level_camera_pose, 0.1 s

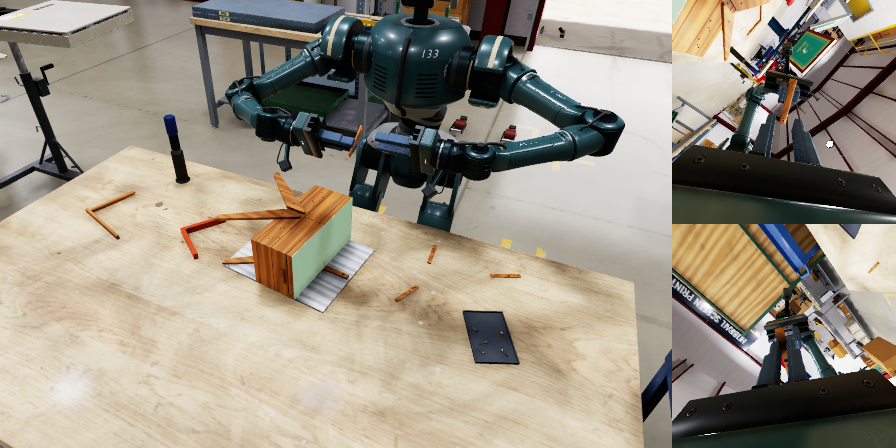R 36 496 932, 91 1 -42, 21 87 46, 10. L 107 485 926, -91 1 42, -21 -87 -45, 24. Base. Camera 860, 1 61 79, 100 -1 0
R509624483591501458521587546010 L527621482409501542479413455024 B500500500

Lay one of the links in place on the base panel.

R509624483591501458521587546000 L526621482
